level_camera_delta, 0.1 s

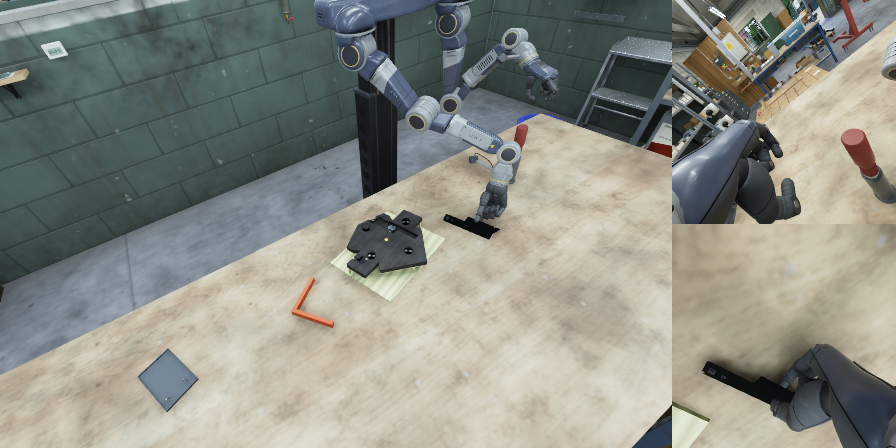R 391 802 810, -56 54 -63, 40 84 37, 6, tips 15 32 124, 16 61 126, 6 45 67, -10 40 60, -22 40 54. L 651 550 1112, 13 97 -22, -49 25 83, 17, tips 17 -24 107, 17 -69 108, 6 -43 74, -10 -40 66, -21 -39 60. Base. Camera 829, -8 68 73, 99 12 0

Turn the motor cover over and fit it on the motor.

R500500500500500500499t500501500i500500500m500499505r500500502l501499504 L500500500t499500500i500500500m500500500r500500500l501500499 B500500500
